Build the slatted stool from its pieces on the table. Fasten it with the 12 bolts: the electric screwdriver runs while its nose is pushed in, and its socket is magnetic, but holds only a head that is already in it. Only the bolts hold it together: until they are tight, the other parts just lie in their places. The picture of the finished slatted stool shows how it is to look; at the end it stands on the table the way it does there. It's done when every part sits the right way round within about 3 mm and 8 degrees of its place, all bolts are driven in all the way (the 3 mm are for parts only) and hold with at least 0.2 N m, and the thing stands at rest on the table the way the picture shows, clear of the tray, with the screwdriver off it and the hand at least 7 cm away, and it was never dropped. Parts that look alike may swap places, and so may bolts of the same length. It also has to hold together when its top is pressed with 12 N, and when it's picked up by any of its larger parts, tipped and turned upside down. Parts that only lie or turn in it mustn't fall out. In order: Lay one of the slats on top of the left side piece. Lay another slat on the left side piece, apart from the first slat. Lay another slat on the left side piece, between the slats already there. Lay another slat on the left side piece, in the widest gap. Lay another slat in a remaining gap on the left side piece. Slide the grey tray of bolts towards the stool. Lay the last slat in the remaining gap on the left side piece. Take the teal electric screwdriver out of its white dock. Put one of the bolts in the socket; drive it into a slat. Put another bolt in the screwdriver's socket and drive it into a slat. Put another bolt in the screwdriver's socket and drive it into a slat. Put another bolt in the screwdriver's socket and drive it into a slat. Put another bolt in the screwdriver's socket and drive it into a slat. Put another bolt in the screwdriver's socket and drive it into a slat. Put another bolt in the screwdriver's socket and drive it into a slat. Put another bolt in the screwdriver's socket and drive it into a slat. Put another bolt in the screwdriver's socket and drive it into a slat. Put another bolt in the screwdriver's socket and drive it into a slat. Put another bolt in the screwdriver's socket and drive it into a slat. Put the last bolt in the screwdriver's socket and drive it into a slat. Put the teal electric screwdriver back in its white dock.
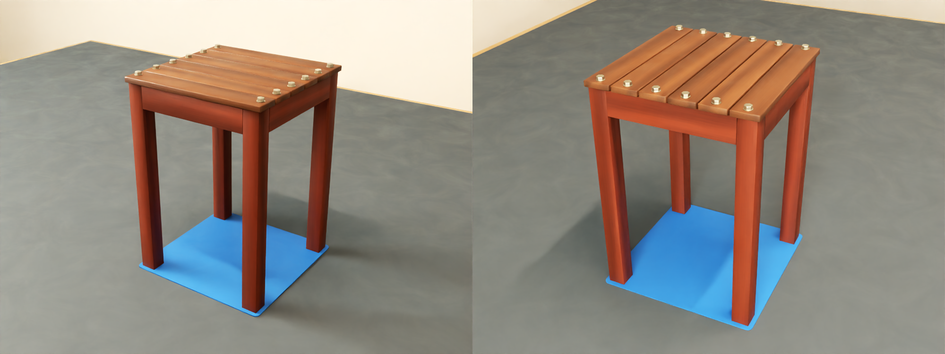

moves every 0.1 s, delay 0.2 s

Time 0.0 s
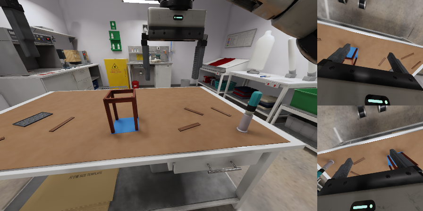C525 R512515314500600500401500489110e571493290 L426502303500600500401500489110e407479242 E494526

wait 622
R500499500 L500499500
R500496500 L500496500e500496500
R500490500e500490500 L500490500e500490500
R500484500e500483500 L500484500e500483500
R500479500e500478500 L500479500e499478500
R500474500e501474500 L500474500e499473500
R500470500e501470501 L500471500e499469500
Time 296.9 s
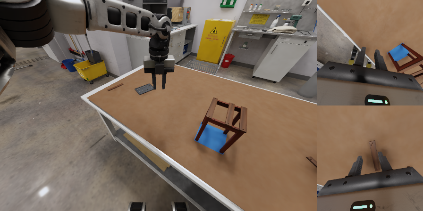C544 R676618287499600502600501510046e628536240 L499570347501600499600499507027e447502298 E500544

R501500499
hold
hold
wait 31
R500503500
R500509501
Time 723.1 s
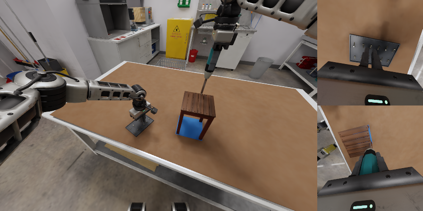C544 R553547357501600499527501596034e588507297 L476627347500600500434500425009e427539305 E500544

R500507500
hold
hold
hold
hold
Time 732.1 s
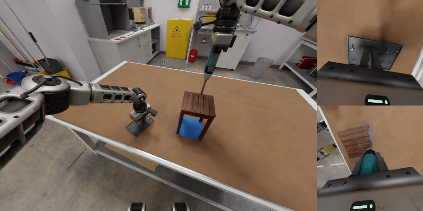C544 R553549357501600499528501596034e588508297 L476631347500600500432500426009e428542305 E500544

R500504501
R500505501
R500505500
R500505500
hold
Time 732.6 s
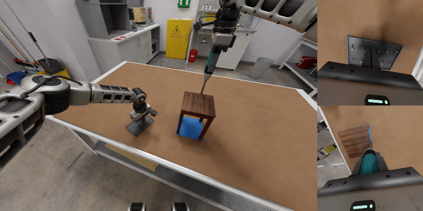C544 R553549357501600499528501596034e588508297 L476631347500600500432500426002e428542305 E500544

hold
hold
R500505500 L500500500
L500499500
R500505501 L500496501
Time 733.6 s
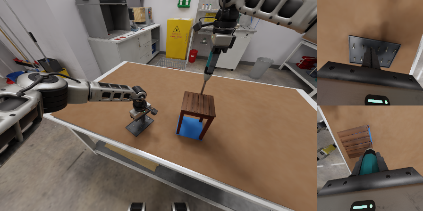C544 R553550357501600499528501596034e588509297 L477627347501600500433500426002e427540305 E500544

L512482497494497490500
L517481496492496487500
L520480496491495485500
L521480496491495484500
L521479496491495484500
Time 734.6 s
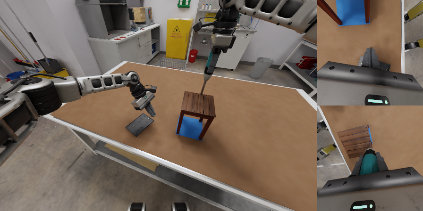C544 R553550357501600499527501596034e588509297 L496605343551583476447508415002e421543303 E500544

L521476496490495483500
L521475496491495483500
L520475497491495484500
L520475497491495484500
L520475497490495483500
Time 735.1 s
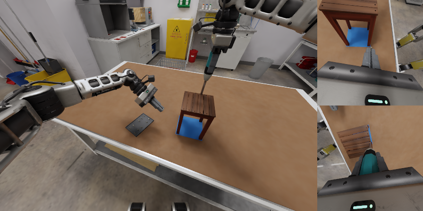C544 R553550357501600499527501596034e588509297 L507591341575559470458507410002e421548302 E500544

L519475497490495483500
L520476497491495484500
L522479497492496485500
L523484496493496487500
L523492495494497491500
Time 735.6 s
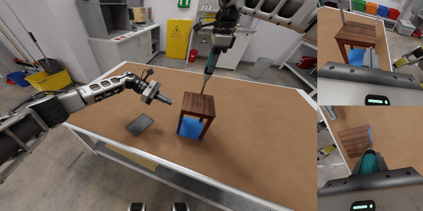C544 R553550357501600499527501596034e588509297 L518578339591529469467502406002e422555300 E500544

L522500494496498494500
L520507495
L515509497
L507507498500500500500
L502505500
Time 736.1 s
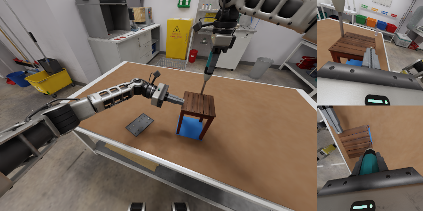C544 R553550357501600499527501596034e588509297 L528578336594518471471500404002e428561299 E500544

L500504500
L500504500
L500504501
L499504501500500500500
hold
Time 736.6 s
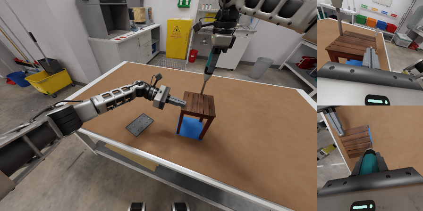C544 R553550357501600499527501596034e588509297 L529579336594517471470500404002e429561299 E500544

hold
hold
hold
hold
hold
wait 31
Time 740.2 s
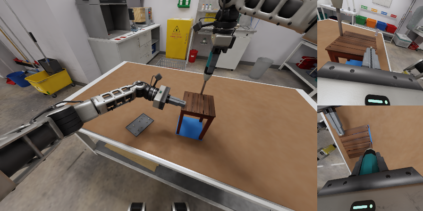C544 R553550357501600499528501596034e588509297 L529579336594517471470500404002e429562299 E500544

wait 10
R499503501
R499502501
R499500501
R500499501
R500498501
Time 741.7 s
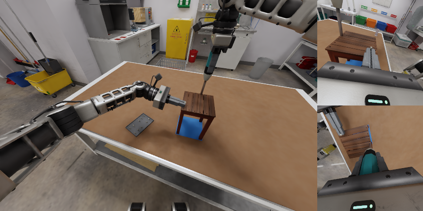C544 R553549358501600499528501596034e588508297 L529579336594517471470500404002e429562299 E500544

R499495501
R498490500
R497483498
R494481493
R487482488
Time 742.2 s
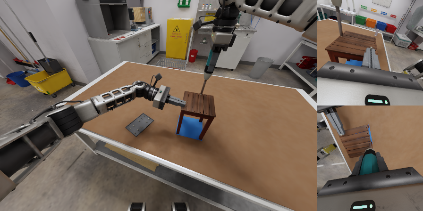C544 R553547357501600499527501596034e587507297 L529579336594517471470500405002e429562299 E500544

R480484483
R473490477
R469495474
R467499473500500501500
R469500474501500501500
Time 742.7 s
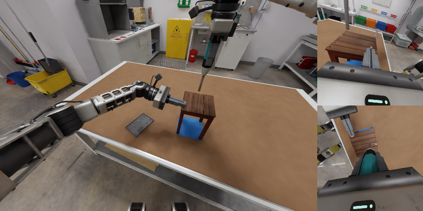C544 R543539348501600499527501596034e587503295 L529579336594517471470500404002e429562299 E500544

R475500477
R481500483
R488501490
R494502496
R498503499
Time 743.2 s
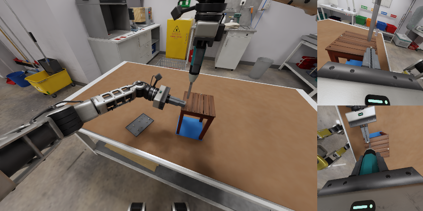C544 R529540337500600500527500596034e586502296 L529579336594517471470500404002e429562299 E500544

R500503500
L499503501
R501501500
R500500500
hold
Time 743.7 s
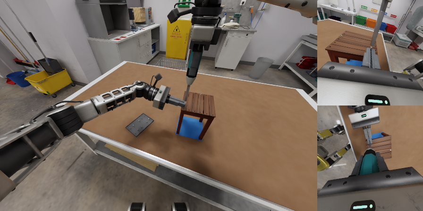C544 R528541336500600500528500596034e586503296 L529579336594517471470500404002e429562299 E500544

hold
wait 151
R500500500
R501501499
R501502498501500500500e503506500
hold
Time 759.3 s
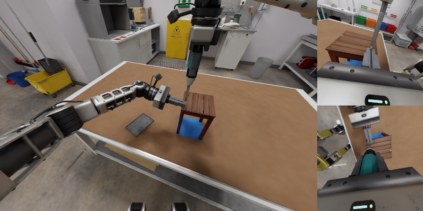C544 R529542336500600500527500596034e586503296 L529579336594517471470500404002e429562299 E500544

hold
hold
hold
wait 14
R500499501499500500500
R500499502
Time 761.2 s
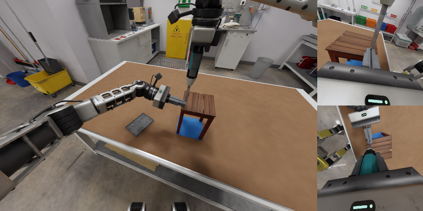C544 R529542335500600501527499596034e587504296 L529579336594517471470500404002e429561299 E500544

hold
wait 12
R500500500
R500502500
R500504500
R500506500
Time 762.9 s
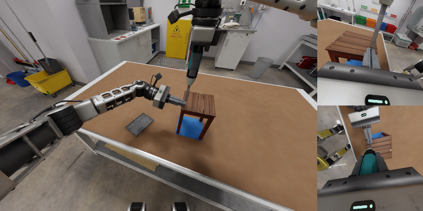C544 R529542336500600500527500596034e586504296 L529579336594517471470500404002e429561299 E500544

R500507500e502500500
R500506501
hold
hold
hold
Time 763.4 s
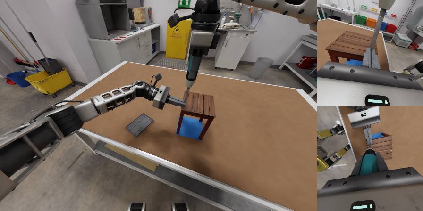C544 R529544336500600501527499596034e587505296 L529580336594517471471500404002e429562299 E500544

hold
R500502500
R500500500
R500499500
R500499500
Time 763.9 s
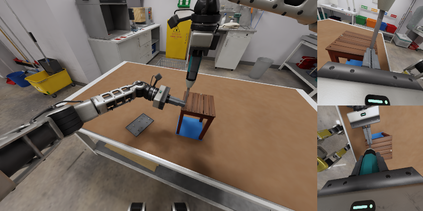C544 R529544336500600501528499596034e587505296 L529580336594517471471500404001e429562299 E500544

hold
hold
hold
hold
hold
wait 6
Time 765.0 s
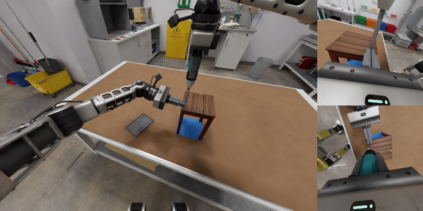C544 R529544336500600500527499596034e587504296 L529580336594517471470500404001e429562299 E500544

hold
hold
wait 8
L500504500500500501515
L500504500500500501507
hold
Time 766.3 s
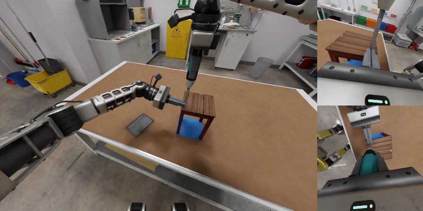C544 R529544336500600500527499596034e587504296 L529579336594517471470500404002e429562299 E500544

hold
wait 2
R500498501
R500496501
R499494500
R499492500
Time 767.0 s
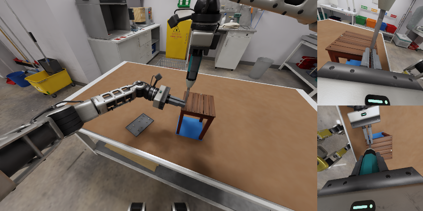C544 R529544336500600500527500596034e587504296 L529580336594517471470500404006e429562299 E500544

R500491500
R503492499
R505493498
R511495494
R517496489
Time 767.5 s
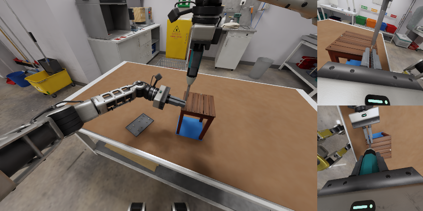C544 R530540335500600500527500596034e587503295 L529580336594517471470500404006e429562299 E500544

R523498485
R526500483
R524502485
R520503489
R512503493
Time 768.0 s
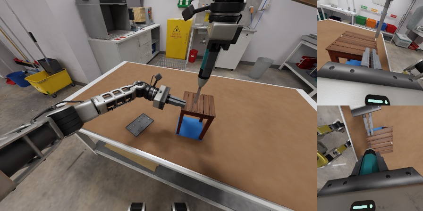C544 R541540328500600500527500596034e598505289 L529580336594517471470500404006e429562299 E500544

R505503497
R501502499
hold
hold
hold
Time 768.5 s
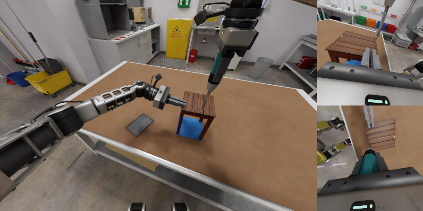C544 R544542326500600500527500596034e602506287 L529580336594517471470500404006e429562299 E500544

hold
hold
hold
hold
hold
hold
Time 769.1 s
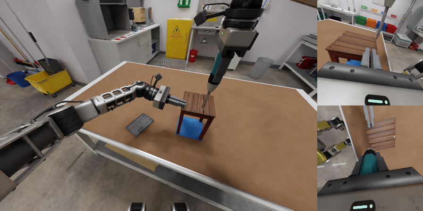C544 R544542326500600500527500596034e602506287 L529580336594517471470500404006e429562299 E500544

hold
hold
hold
hold
hold
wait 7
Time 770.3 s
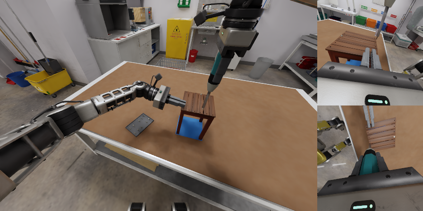C544 R544542326500600500527500596034e602506287 L529580336594517471470500404006e429562299 E500544

hold
hold
hold
hold
hold
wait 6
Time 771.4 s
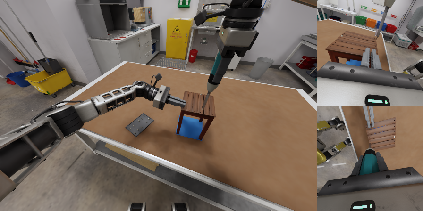C544 R544542326500600500527500596034e602506287 L529580336594517471470500404006e429562299 E500544

hold
hold
hold
hold
hold
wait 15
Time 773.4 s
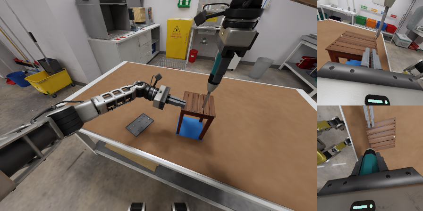C544 R544542326500600500527500596034e602506287 L529580336594517471470500404006e429562299 E500544

hold
hold
hold
hold
hold
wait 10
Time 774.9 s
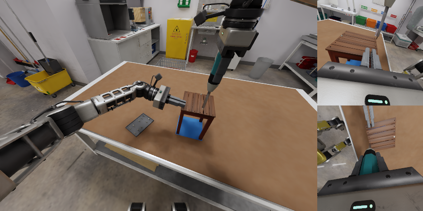C544 R544542326500600500527500596034e602506287 L529580336594517471470500404006e429562299 E500544

hold
hold
hold
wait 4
L499502500
L499499500
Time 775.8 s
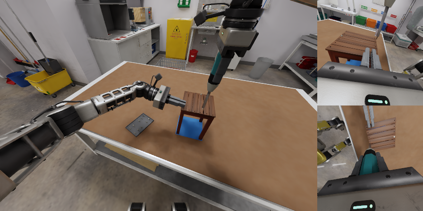C544 R544542326500600500527500596034e602506287 L529580336594517471470500404006e429562299 E500544

L499496499
R500499500 L499493499
L498494500
R499500500 L497496501
R499502500 L495497502
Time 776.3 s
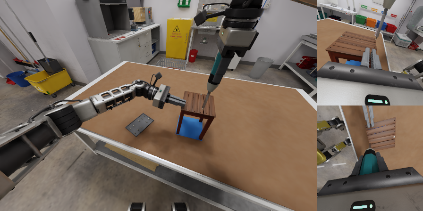C544 R544542326500600500527500596034e601506287 L529578336594518471470500404006e428561299 E500544

R498503500 L492496503
R499504500 L488496504
R498504500 L485498504501500502500
R499503500 L484502504503501505500
R499502500 L484507503504502508500
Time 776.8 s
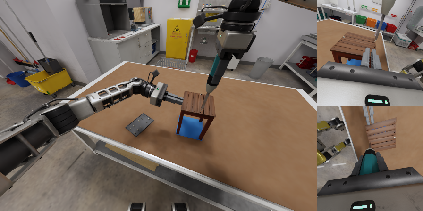C544 R544544326500600500527500596034e601507287 L524576337594518471471500404006e425559299 E500544

R500501500 L484514504506503511500
L483520505507504514500e496483505
R500499500e500497498 L482523505508504516500
R500499500 L481524506509504517500
R500499500 L481523506509504517500
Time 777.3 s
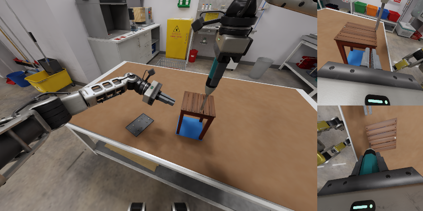C544 R544545326500600500527500596034e601507287 L515583340587539469466503406006e422552301 E500544

L481522506509504517503
L481522506509504517500
L480522506509504517500
L480522506508504517500
L481522506508504517500
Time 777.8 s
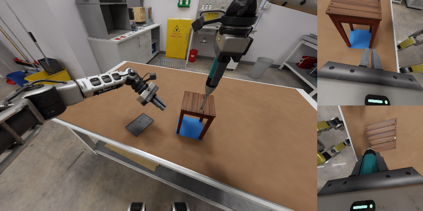C544 R544545326500600500527500596034e601506287 L504596343566571473456507410009e422545303 E500544

L481522506509504517500
L480521506509504517500
L479520506509504517500
L480520506509504517500
L480520506509504517500
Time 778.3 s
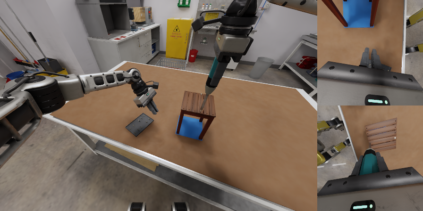C544 R544545326500600500527500596034e601506287 L494606346541589481449506414009e425540304 E500544

L479520506509504517500
L479519507508504516500
L481518506507503515500
L486518505506502512500
L491517503505502508500
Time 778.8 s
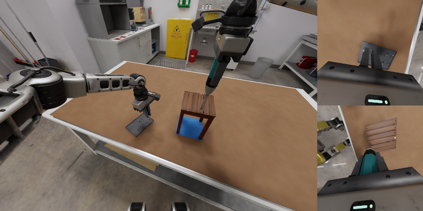C544 R544545326500600500527500596034e601506287 L483617350511599494441502419009e429537306 E500544

L494515501503501505500
L497512501
L499510501
L500508500
L501505499
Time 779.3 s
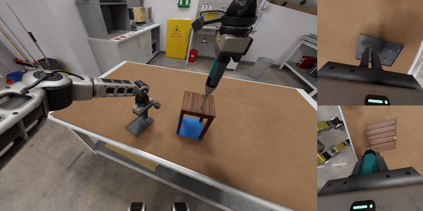C544 R544545326500600500527500596034e601506287 L479625351500600500439500420009e432540306 E500544

hold
hold
L500500500
hold
hold
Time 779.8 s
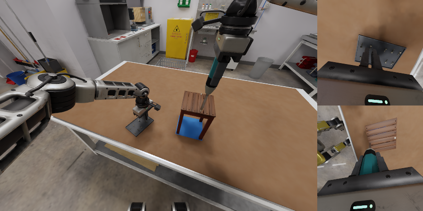C544 R544545326500600500527500596034e601506287 L479627351500600500439500420009e432541306 E500544

hold
hold
hold
hold
hold
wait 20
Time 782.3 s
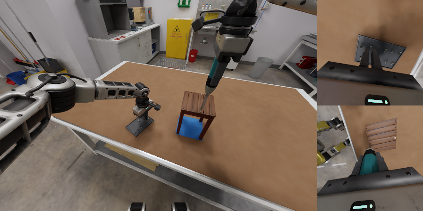C544 R544545326500600500527500596034e601506287 L479627351500600500439500420009e432541306 E500544

hold
hold
hold
hold
hold
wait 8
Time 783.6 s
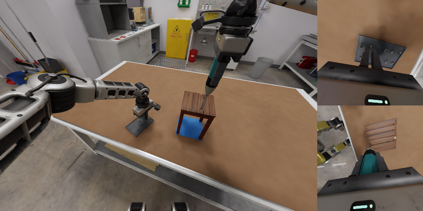C544 R544545326500600500527500596034e601506287 L479627351500600500439500420009e432541306 E500544

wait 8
R500499500
R500500500
R501501501499500501500e501506502
hold
hold
hold
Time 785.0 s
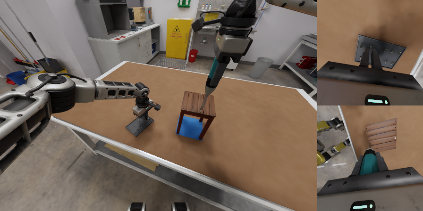C544 R544545327499600499527501596034e602508287 L479627351500600500440500420009e432541306 E500544

R499499499
hold
R500499500
hold
hold
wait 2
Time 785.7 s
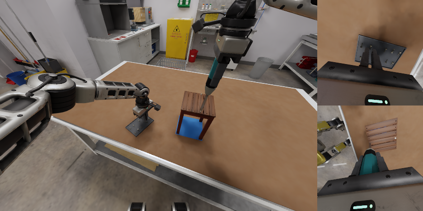C544 R544546327499600499527501596034e602508287 L479627351500600500439500420009e432541306 E500544

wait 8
R500501500
R500503500e500506502
R500503500
hold
hold
hold
hold
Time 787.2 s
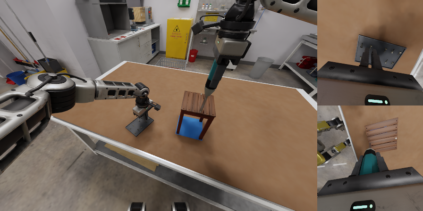C544 R544547327499600499527501596034e602510288 L479627351500600500439500420009e432541306 E500544

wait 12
R500501500
R500504499
R501507499e502508501
R501506499
R501506500
hold
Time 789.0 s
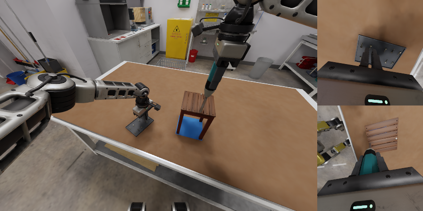C544 R544548326499600500527500596034e603512288 L479627351500600500439500420009e432541306 E500544

hold
hold
hold
hold
hold
